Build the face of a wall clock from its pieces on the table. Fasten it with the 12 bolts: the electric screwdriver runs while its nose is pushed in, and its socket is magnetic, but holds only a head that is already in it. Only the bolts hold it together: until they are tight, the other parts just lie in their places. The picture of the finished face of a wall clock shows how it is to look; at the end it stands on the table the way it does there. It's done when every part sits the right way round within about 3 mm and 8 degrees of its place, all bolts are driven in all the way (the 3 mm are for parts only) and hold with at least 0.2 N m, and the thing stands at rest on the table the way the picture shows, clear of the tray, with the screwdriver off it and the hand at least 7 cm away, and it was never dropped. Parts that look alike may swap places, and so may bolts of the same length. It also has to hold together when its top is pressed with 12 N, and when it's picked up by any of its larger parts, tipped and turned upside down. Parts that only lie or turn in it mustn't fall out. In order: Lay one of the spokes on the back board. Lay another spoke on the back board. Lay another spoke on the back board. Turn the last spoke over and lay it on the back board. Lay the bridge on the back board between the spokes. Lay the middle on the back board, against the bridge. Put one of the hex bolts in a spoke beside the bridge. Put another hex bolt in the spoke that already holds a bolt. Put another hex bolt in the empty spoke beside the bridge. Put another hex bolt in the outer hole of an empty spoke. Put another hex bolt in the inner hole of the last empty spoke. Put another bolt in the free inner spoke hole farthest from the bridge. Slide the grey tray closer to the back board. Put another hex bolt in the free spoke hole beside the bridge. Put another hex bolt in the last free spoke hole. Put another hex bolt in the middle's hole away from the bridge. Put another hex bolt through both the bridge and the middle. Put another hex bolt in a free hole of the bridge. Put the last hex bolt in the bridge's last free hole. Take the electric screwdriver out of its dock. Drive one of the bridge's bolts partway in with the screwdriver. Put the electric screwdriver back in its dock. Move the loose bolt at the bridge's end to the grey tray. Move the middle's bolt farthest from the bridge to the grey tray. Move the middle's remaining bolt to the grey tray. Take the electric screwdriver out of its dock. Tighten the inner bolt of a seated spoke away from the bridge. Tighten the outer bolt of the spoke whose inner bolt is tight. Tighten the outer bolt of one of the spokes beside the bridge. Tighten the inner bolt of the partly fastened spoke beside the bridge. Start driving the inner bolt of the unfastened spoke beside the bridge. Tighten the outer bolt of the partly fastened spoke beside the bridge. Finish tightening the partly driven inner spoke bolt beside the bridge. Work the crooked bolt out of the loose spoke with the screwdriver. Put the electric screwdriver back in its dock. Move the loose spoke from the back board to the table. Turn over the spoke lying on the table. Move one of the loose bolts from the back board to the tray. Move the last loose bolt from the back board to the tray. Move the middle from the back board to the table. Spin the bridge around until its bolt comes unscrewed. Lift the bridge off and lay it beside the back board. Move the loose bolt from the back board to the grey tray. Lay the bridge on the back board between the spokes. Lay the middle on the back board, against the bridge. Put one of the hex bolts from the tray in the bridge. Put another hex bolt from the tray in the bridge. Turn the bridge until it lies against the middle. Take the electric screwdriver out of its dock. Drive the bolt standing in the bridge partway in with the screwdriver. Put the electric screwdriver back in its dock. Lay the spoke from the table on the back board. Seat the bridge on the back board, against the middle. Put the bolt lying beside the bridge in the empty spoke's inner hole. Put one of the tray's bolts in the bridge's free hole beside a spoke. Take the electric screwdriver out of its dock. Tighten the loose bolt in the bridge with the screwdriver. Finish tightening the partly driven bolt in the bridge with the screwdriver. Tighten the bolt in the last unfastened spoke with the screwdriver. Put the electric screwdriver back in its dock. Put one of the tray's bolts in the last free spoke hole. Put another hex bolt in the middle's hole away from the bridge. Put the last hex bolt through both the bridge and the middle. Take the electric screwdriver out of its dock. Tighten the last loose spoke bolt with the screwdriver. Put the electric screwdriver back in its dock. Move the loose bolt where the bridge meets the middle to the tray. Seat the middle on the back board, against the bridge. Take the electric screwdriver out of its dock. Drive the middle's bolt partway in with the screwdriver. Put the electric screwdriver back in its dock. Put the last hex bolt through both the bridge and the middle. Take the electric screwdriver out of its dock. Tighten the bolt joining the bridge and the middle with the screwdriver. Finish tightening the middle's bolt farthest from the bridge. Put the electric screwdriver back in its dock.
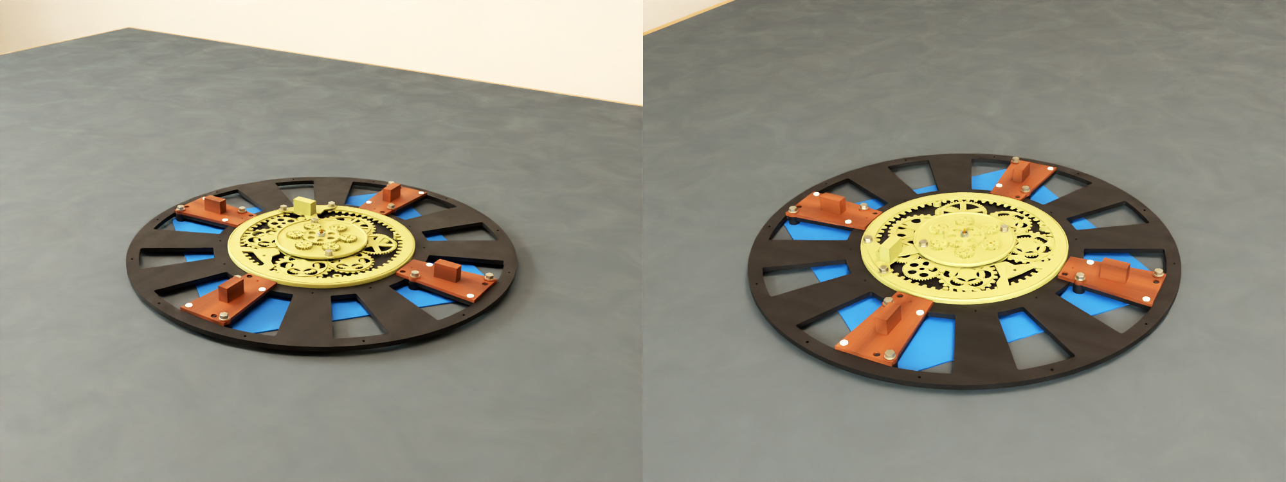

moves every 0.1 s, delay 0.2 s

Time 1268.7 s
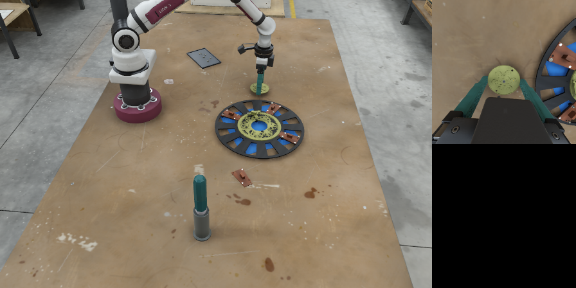C543 R546696539502600499479499402074

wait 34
R500501500500500500514
hold
hold
hold
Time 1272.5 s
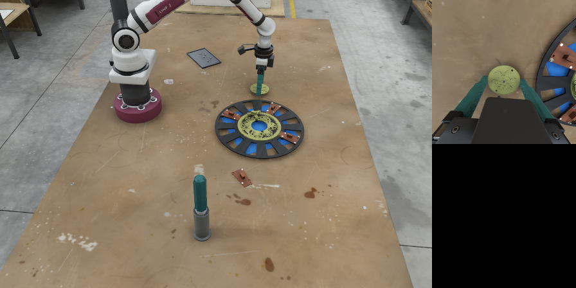C543 R546696539502600498479499402074

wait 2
R500499500
R500496500
R500491499
R500484496500501500500
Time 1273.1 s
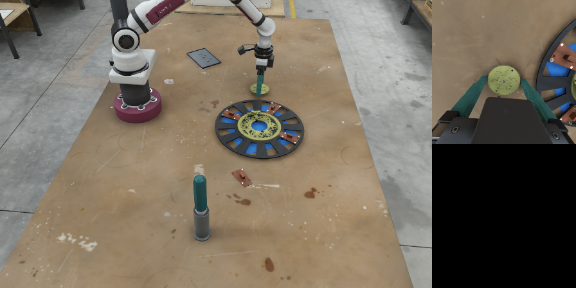C543 R546696539502600499479499402080

R499479491500502500486
R495482479500504499500
R492488467501506499471
R491494458501508499500
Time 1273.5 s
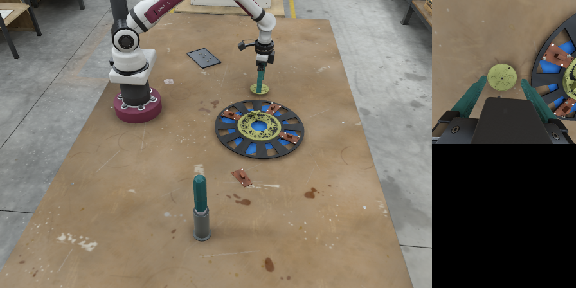C543 R546691538502600499479499402080

R491496453500509499478
R491498450500510498500
R491498448500510498485
R491498450500510499500
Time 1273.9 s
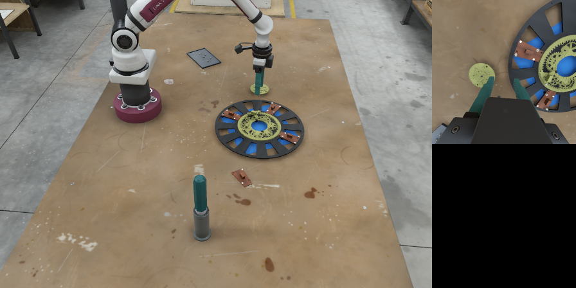C543 R543686521504600500468501405037

R491498454500509499495
R493497464500506499500
R496497476500504499500
R498499488
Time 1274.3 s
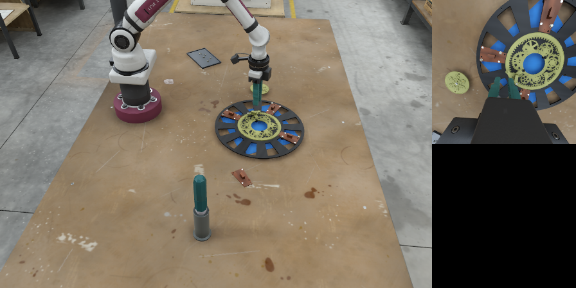C543 R539686500507600501455504411017

R499500496
hold
hold
hold
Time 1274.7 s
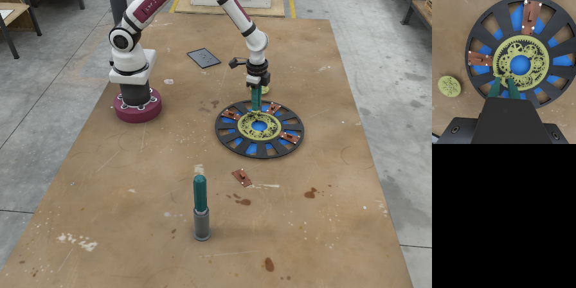C543 R538685494508600501452505412017

hold
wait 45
R499502501
R497505502500499500497
R496509503500498500507
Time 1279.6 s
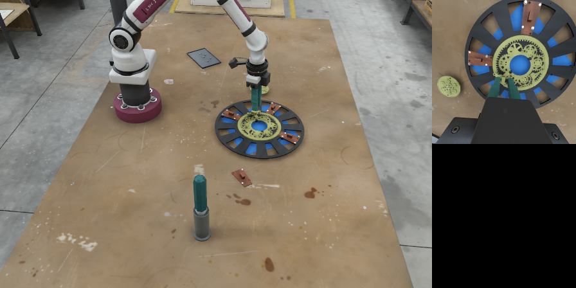C543 R538685494508600501452505412017

R496511504500498500500
R497509503
R499506501500499500500
R500503500
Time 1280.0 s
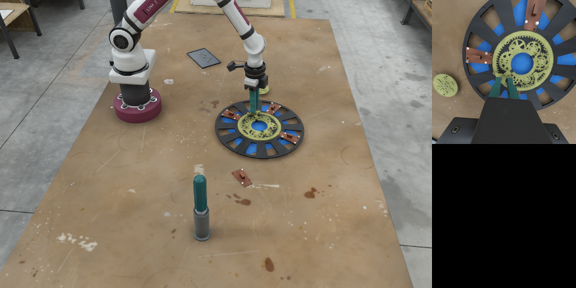C543 R536689495508600501454504411014

R500501500
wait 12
R500501500
R500503500
R500504500
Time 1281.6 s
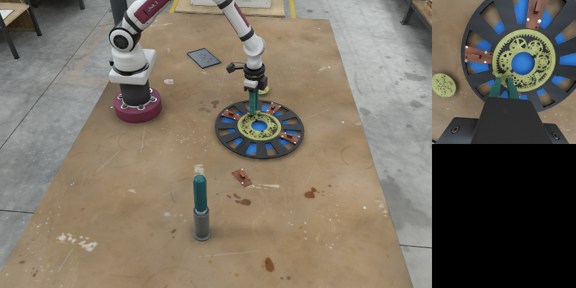C543 R536690495508600501454504411014

R501503500
R501503500
R500504500
hold
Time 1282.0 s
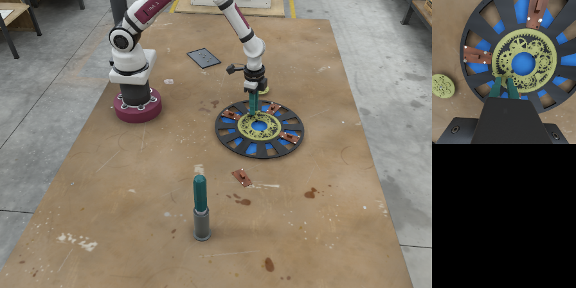C543 R536691495508600501455504411014

R500501500500500500486
hold
hold
hold
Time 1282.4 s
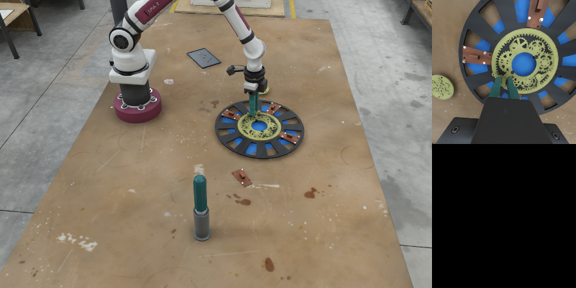C543 R536692495508600501454504411014

hold
hold
hold
hold
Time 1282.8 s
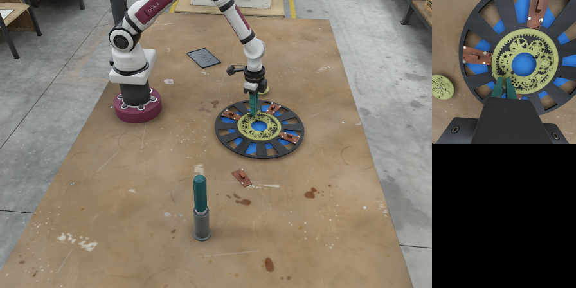C543 R536692495508600501454504411007

hold
hold
hold
hold
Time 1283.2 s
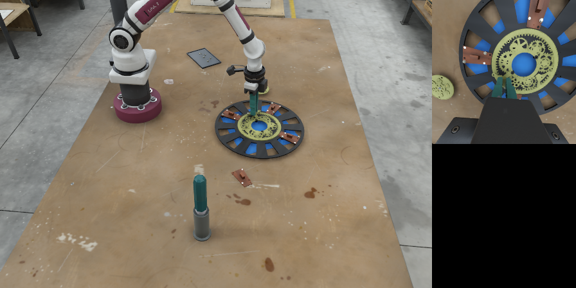C543 R536692495508600501455505411007

hold
hold
hold
hold
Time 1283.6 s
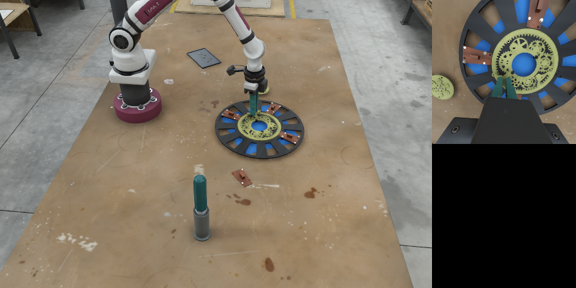C543 R536692495508600501455505411007

hold
hold
hold
hold
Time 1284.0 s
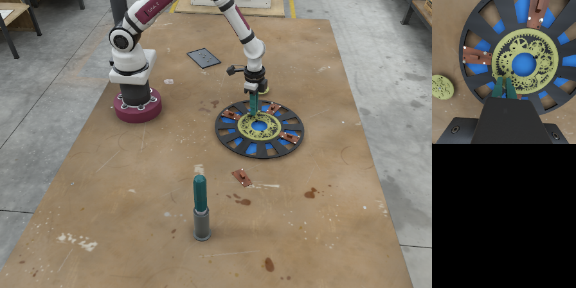C543 R536692495508600501454505411007

hold
hold
hold
hold
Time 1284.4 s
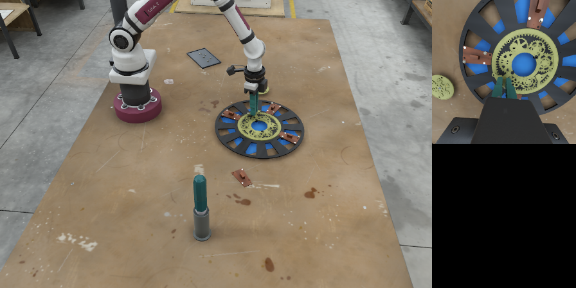C543 R536692495508600501455504411007

hold
hold
hold
hold
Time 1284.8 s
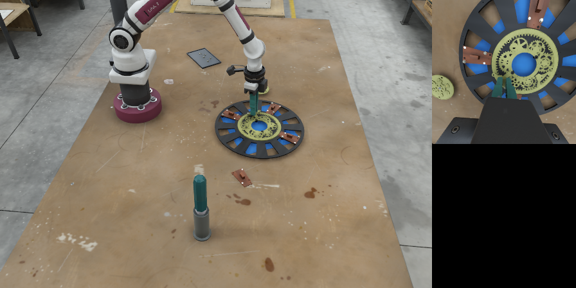C543 R536692495508600501455505411007

hold
hold
hold
hold
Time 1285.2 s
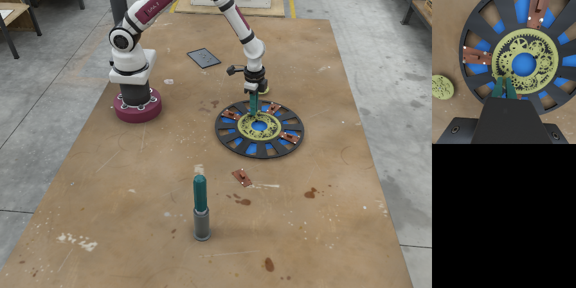C543 R536692495508600501455505411007

R500500500500500501500
R500501500499500502500
R500501500499500503500
R500501500499500503500
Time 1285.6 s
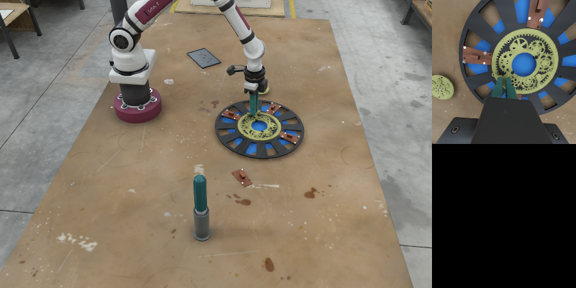C543 R536692495508600501454504411007

R500501500499500503500
R500502500499500504500
R500502500499500504500
R500503500500500504500
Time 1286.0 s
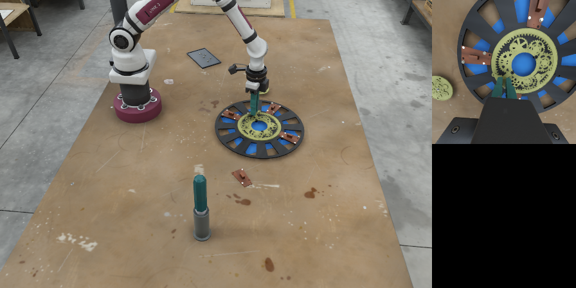C543 R537692495504600499454501411007

R500503500500500504500
R500503500499500504500
hold
hold
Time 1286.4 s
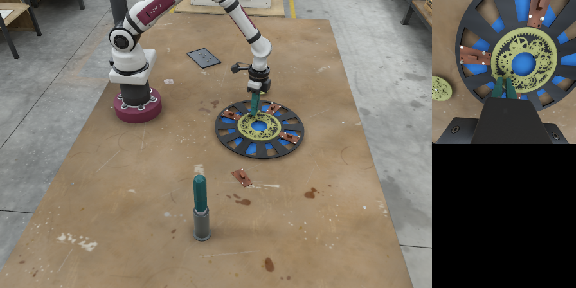C543 R537692495499600498454498411007

R501503500
hold
hold
hold
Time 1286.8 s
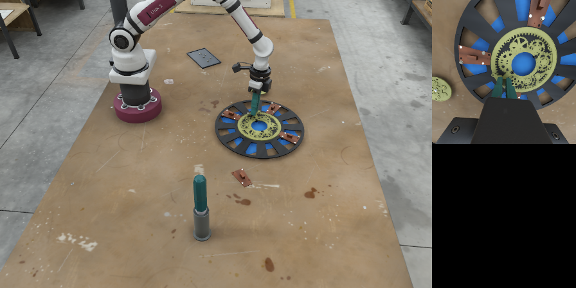C543 R537692495497600497454496411007

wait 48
R500502500
R500501500
R499500500
R499500500500500501514
R499500500500500501508
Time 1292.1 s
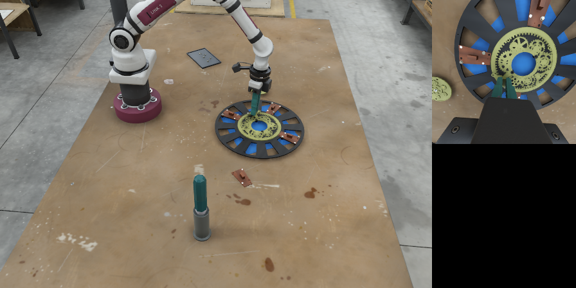C543 R537692495497600497454496411007

hold
hold
hold
hold
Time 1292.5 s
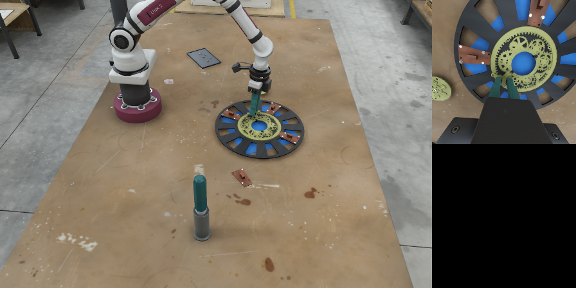C543 R536692495497600497454496411015

hold
R500498500
R500495500
R500492500
R500490500
R500493500
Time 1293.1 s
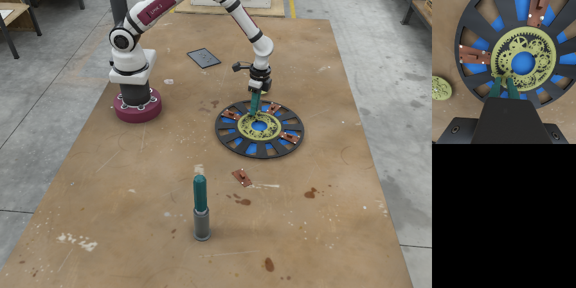C543 R536691495497600497454496411015

R500497500
hold
hold
hold
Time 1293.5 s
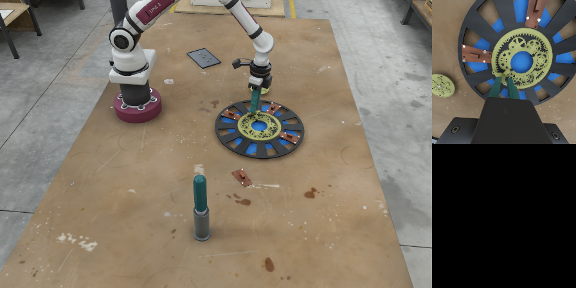C543 R536688495497600497454496411015

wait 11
R500497500
R499492500499500501500
R493489496495502503500
R484487489490506505506
R473490480482510507500
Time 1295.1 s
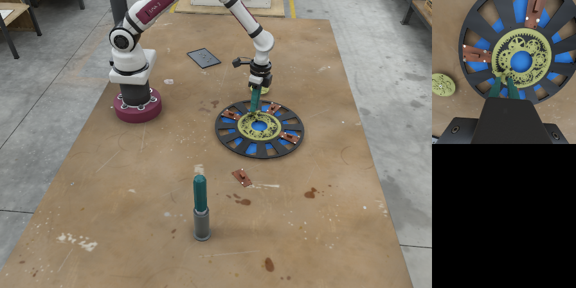C543 R536687495497600497454496411015

R465494472473513508500
R467496466467513504500
R476496463465512498508
R489496466466508490500
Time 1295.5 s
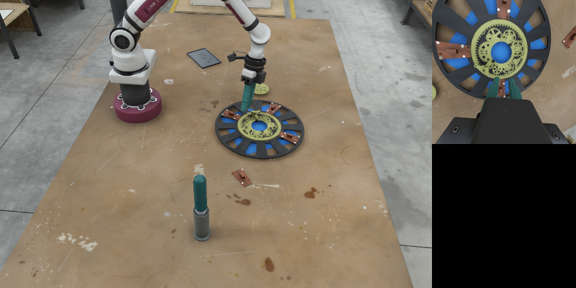C543 R526683488486596474445471422021

R500496472468504484500
R512496481473500479500
R521495489477496474511
R529495501484491470500
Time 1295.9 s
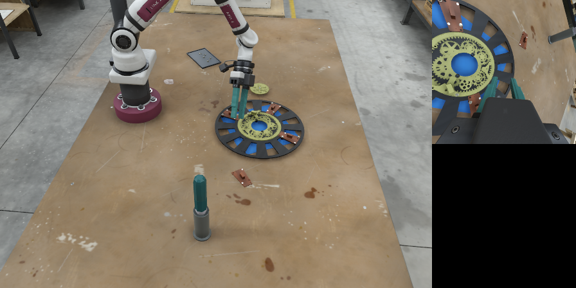C543 R520681476489579439433449446029

R535496513491488468500
R535499525498486468500
R532502532503485470500
R523507528505487478500
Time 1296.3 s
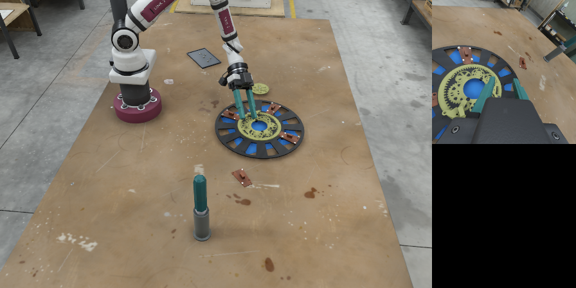C543 R529679474521557420419465454040

R513512517504492488500
R505513508503496495500
R501510503
R500506500
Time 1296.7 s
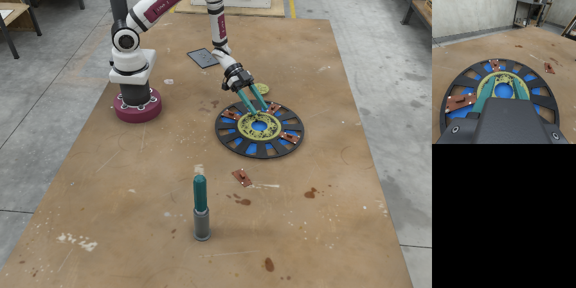C543 R540682485554546429421497438040

hold
hold
hold
hold
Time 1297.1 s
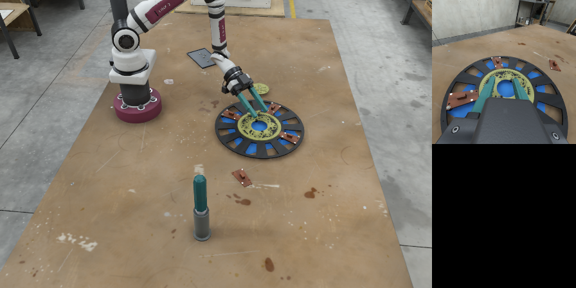C543 R541685485555546431422499437040

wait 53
R500496500
R500492500
R500489502502500501500
R501489503506501502494
R501493505514503506500
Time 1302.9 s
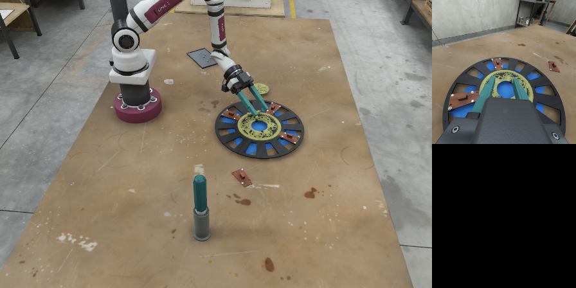C543 R541683486555546431422499437040

R501500508520505509488
R501504511523506511500
R501506511523506511494
R501505510521506510500
